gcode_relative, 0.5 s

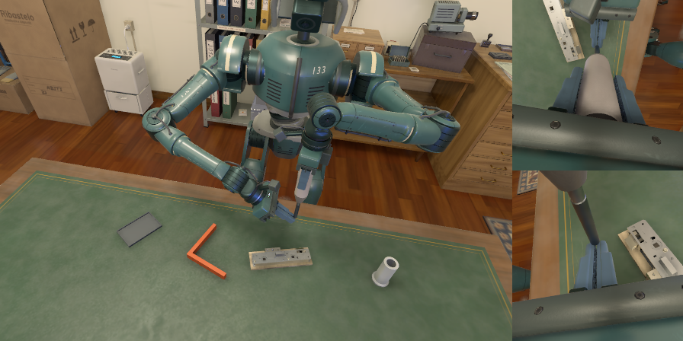R 420 47 91, 1 81 -58, 100 -1 0, 2. L 423 61 260, -2 -3 -100, -98 17 2, 37. Base. Camera 996 1 796, -73 -9 -68, -17 98 6

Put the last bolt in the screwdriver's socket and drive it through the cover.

T1 G91 G1 X-0.4 Y0.4 Z-0.2 A0.0 B0.0 C0.0 S8.6
T2 G91 G1 X0.0 Y0.0 Z0.0 A-0.2 B0.1 C-0.3 S27.4
